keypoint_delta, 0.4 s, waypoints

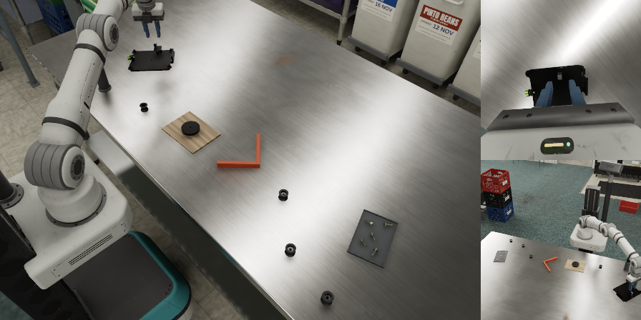R -351 826 1383, 0 100 8, 100 0 3, 32. Base. Camera 923, -1 75 66, 100 1 0

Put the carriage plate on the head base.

R497554502499500507499500509
